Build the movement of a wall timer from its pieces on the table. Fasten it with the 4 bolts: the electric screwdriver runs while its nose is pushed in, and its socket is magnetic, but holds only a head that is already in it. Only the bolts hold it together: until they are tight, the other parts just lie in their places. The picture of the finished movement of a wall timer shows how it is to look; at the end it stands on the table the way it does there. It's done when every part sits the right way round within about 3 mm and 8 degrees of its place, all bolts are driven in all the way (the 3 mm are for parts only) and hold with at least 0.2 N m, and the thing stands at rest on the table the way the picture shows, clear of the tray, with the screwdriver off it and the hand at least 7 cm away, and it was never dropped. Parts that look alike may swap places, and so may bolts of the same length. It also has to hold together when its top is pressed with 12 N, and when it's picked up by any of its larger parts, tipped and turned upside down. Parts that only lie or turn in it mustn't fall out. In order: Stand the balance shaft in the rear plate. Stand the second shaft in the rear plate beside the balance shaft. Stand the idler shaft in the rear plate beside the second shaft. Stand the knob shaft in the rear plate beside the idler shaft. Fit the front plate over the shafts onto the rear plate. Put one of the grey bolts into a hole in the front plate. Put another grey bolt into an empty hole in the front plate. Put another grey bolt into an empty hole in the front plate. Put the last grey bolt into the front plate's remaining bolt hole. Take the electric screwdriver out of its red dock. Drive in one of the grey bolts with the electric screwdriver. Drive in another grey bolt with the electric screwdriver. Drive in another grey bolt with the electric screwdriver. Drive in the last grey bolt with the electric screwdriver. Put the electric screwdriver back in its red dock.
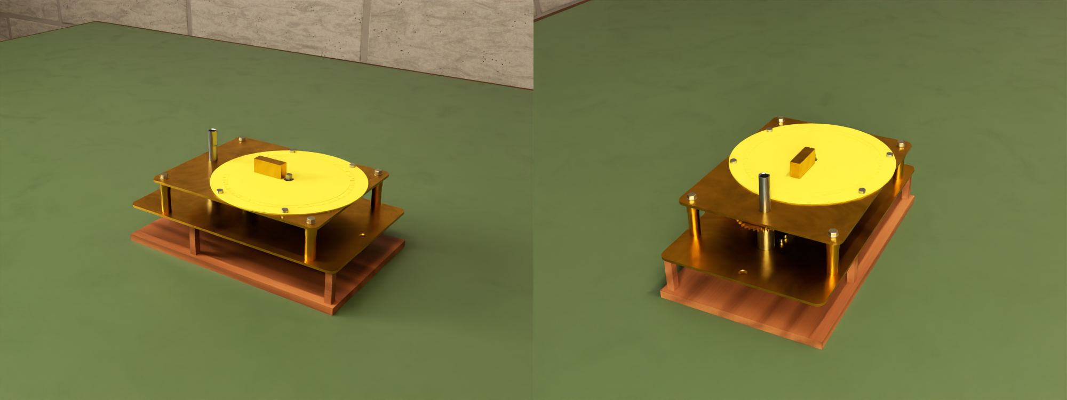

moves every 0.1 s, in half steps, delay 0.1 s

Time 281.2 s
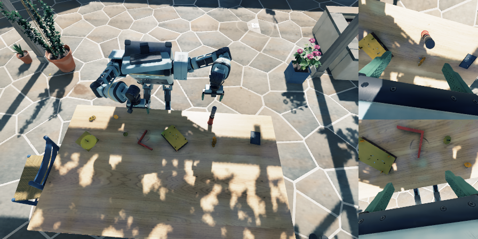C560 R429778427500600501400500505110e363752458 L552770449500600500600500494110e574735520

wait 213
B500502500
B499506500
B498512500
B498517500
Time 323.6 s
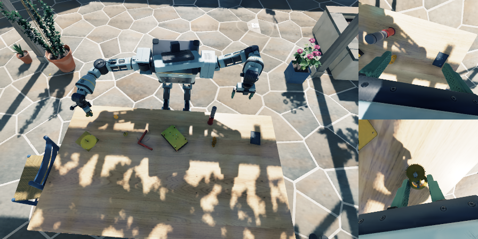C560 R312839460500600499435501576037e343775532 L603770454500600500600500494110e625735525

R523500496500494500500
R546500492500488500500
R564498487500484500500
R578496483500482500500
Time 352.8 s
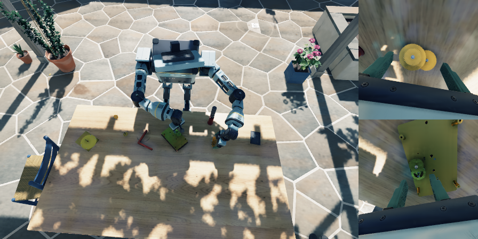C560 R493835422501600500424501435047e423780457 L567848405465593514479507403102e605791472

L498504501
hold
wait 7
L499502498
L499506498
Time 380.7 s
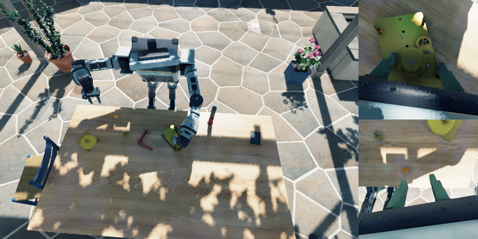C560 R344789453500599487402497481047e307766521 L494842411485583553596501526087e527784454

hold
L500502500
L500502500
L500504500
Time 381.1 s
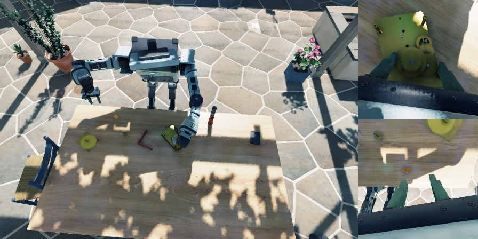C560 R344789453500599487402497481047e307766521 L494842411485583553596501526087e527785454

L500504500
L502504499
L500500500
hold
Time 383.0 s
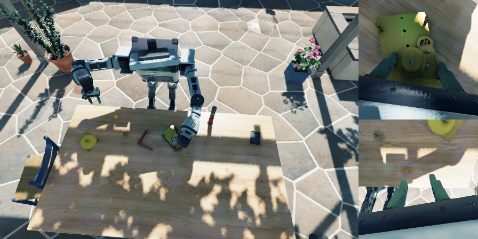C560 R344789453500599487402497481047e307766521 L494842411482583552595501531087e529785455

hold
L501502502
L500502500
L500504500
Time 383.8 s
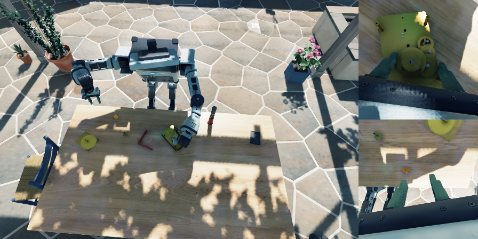C560 R344789453500599487402497481047e307766521 L494843411481583552595501532087e529785455

hold
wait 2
L502502499497500499500
L501500502496500498500
L501500502494500497500
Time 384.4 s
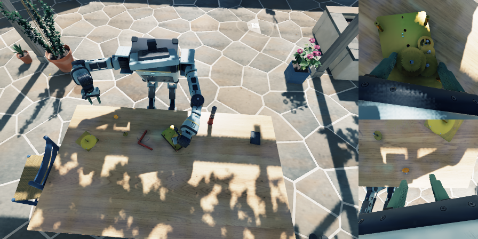C560 R344789453500599487402497481047e307766521 L494843411482584551595501532087e530785455

L503500501494500497500
L503500501496500498500
L501500502496500498500
hold
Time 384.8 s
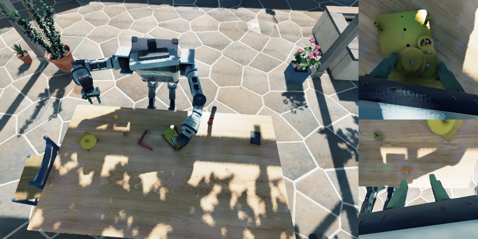C560 R344789453500599487402497481047e307766521 L494843411484586548595501531087e533785456

L500502500499500498500
L500502500499500498500
hold
hold
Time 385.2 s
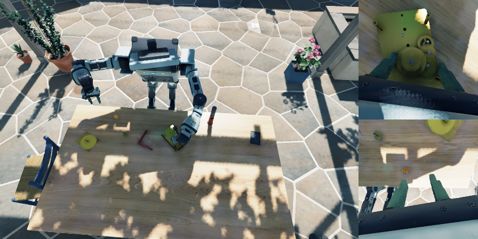C560 R344789453500599486402497481047e307766521 L494843411485587547595500531087e533785456

hold
L500502500500500500514
L500502500500500500510
L500500500
hold
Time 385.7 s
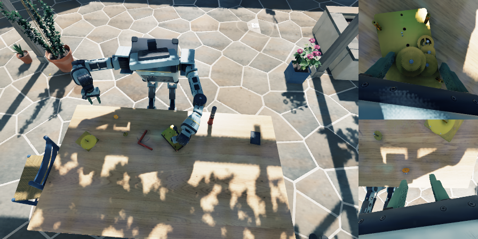C560 R344789453500599487402497481047e307766521 L494843412485587547595500531097e533785456

hold
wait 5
L502498499
L501494497
L502484495
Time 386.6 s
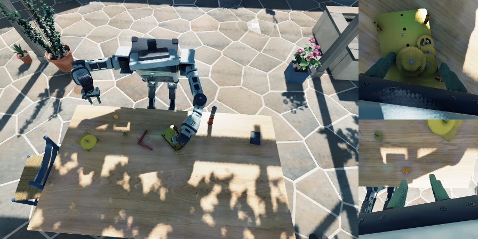C560 R344789453500599487402497481047e307766521 L494842411485587547595500531097e533784456

L503476494
L503466494
L500460496
L499464498
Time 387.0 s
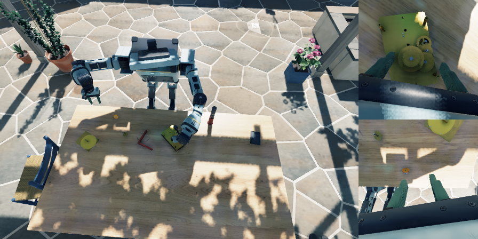C560 R344789453500599487402497481047e307766521 L495836410485587547595500531097e533781455

L500472500
L502486499
hold
L500500500
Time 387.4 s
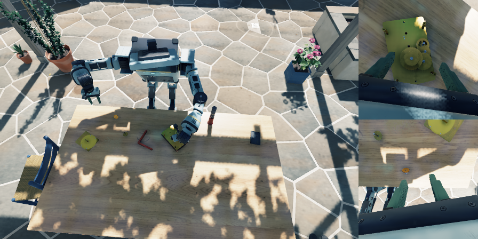C560 R344789453500599487402497481047e307766521 L495832410485587547595500531097e533780455

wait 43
L500496500
L499486498
L499474498
L500466500
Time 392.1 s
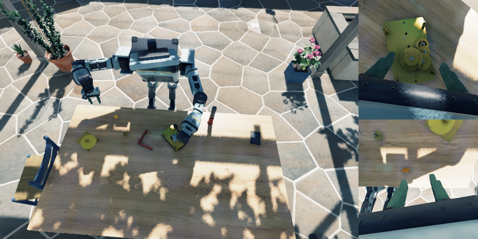C560 R344789453500599487402497481047e307766521 L495830410485587547595500531097e533778455

L503468501
L503482501
L500494500
hold
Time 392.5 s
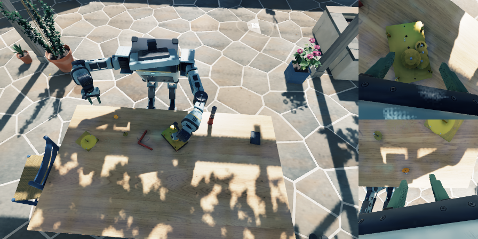C560 R344789453500599487402497481047e307766521 L495825410485587547595500531097e534776455

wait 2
B501498500
B502494500
B503489500
B504485500
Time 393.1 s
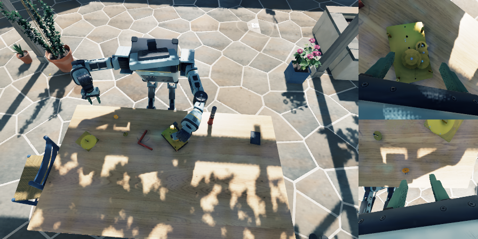C560 R343789453499599486402497481047e304766521 L493825409484587547595500531097e531776454

B505481500
B506478500
B507475499
B508472499
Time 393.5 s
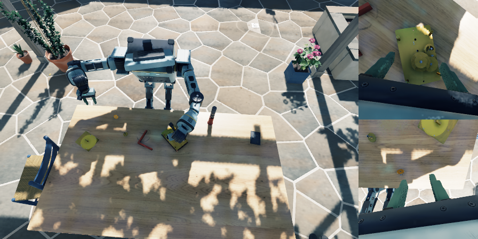C560 R334789451499599486402497481047e295766519 L485825408485587547595500531097e522776452

B509469500
B510466500
B510464499
B510463499
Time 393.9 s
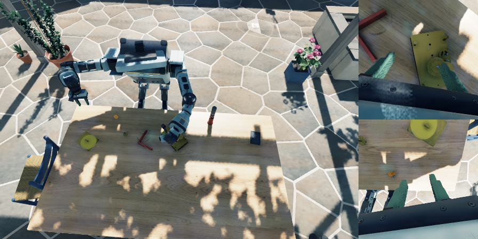C560 R320789448499599486402497482047e280766516 L470825404485587547595500531097e507776449

B511463500
B511462500
B511461499
B511461499
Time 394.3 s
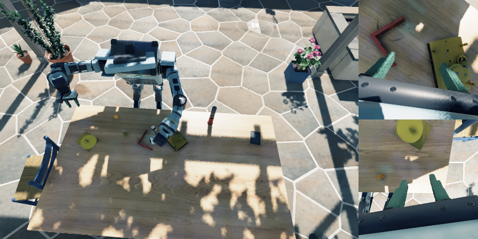C560 R303789445499599487402497482047e264766512 L454825401485587547595500531097e490776445

B511463500
B510464500
B510466499
B509468499
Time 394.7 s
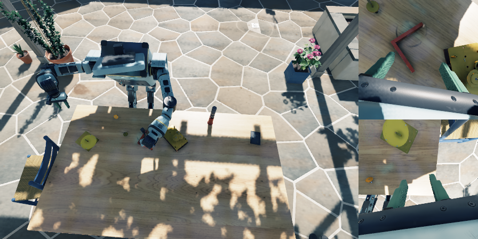C560 R286789441499599487402497482047e248766509 L437825397485587547595500531097e474776442

B508470500
B508473500
B507476500
B506480500
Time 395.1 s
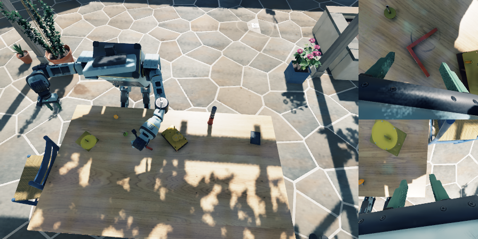C560 R273789439500599486402497482047e236766507 L424825394485587547595500531097e462776439

B505483500
B504487499
B502492499
B501496500
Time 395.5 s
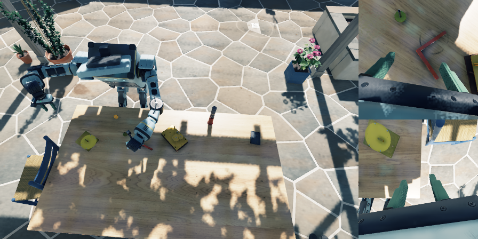C560 R266789437500599487402497482047e230766505 L417825393485587547595500531097e456776437

hold
hold
hold
hold
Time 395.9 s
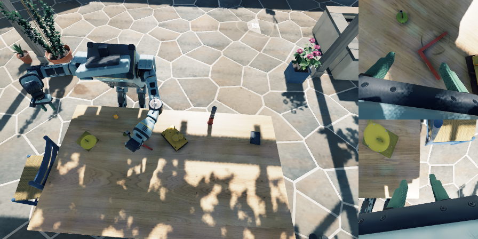C560 R266789437499599487402497482047e229766505 L416825392485587547595500531097e456776438

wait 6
L498500501500500500460
L494500506500502500460
L486500515498502501460
L471498530496504500473
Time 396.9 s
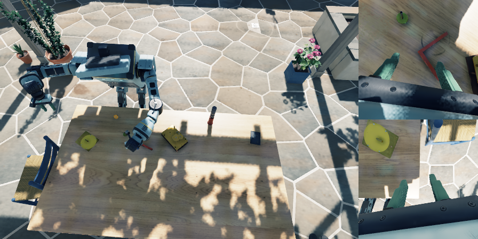C560 R266789437499599487402497482047e229766505 L415825394485587546595500530064e457777438

L458498544496508500500
L448500557495510498500
L444500567493510499500
L441500570494512501500
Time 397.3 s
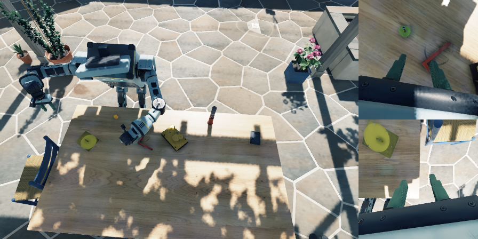C560 R266789437500599487402497482047e229766505 L404824406489590543597501523052e462778439

L440498569494512501500e503498501
L438500565496512500500
L435500564495512498500
L435502564495510498500
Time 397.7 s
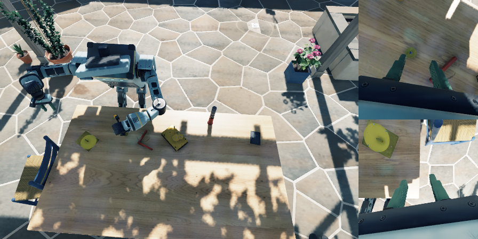C560 R266789437499599487402497482047e229766505 L391825420493592540599501514052e460778439

L440500564494510501500
L440498564494512501500
L437496563495512498500e457492490
L436496566495512498500
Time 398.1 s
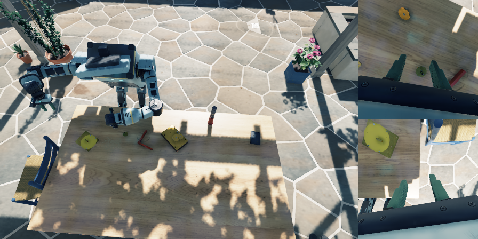C560 R266789437499599487402497482047e229766505 L377824434497593536600501506052e453778437

L439498567496512500500
L441502566496512500500
L442504563495510498500
L451508555496508498500
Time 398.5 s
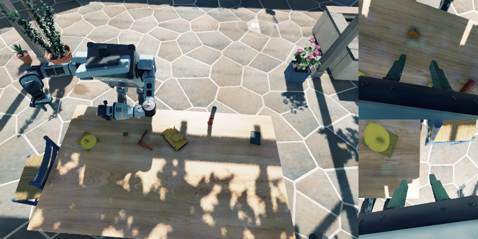C560 R266789437499599487402497482047e229766505 L364824448501595532600500497052e441778435

L465510543497506499500
L481512527498504501500
L493512511
L499508503
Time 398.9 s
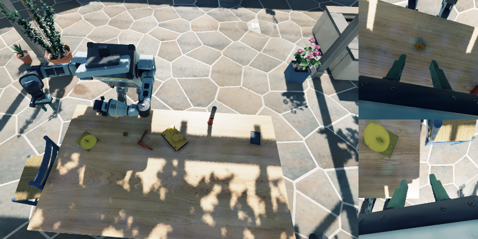C560 R266789437499599487402497482047e229766505 L359827454502595530600500494052e435779435

hold
hold
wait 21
L500502500
L502508499507502501500
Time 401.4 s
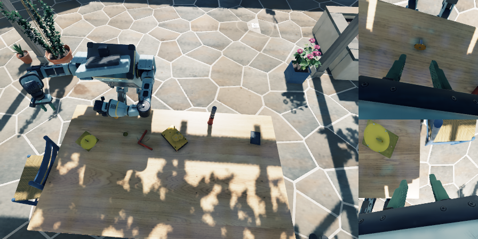C560 R266789437499599487402497482047e229766505 L359827454502595530600500494052e435779435

L501516497515502498500
L502526495529500498500
L502534496539500496500e492542507
L507544492551502496500
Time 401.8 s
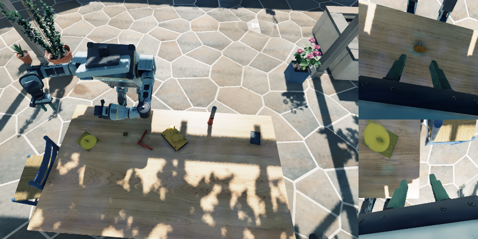C560 R266789437499599486402497482047e229766505 L360832453503587549600500493052e435786436

L508550491560502496500
L508552498560500496500
L507550505551500496500
L505544513537502497500
